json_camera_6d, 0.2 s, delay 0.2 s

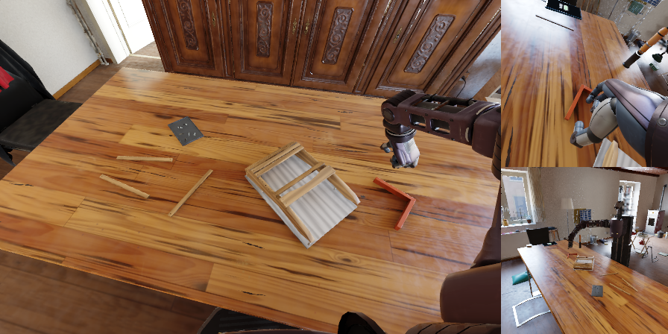R 427 -27 658, 2 29 96, 67 71 -22, 24, tips 14 14 90, 13 65 92, 6 36 62, -9 34 55, -18 33 50. Base. Head -4 53. Camera 649, 0 -60 -80
{"arm": {"position": [0.427, -0.027, 0.658], "rotation": [0.741, -0.646, 0.182, 0.671, 0.706, -0.225], "gripper": 0.024, "thumb": [0.014, 0.014, 0.090], "index": [0.013, 0.065, 0.092], "middle": [0.006, 0.036, 0.062], "ring": [-0.009, 0.034, 0.055], "little": [-0.018, 0.033, 0.050]}, "base": [0.000, 0.000, 0.000], "head": [-0.070, 0.926]}

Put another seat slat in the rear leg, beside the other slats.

{"arm": {"position": [0.426, -0.027, 0.658], "rotation": [0.741, -0.646, 0.182, 0.671, 0.706, -0.225], "gripper": 0.024, "thumb": [0.014, 0.014, 0.090], "index": [0.013, 0.064, 0.092], "middle": [0.006, 0.036, 0.063], "ring": [-0.009, 0.034, 0.055], "little": [-0.018, 0.033, 0.049]}, "base": [-0.014, -0.112, 0.022], "head": [-0.070, 0.926]}
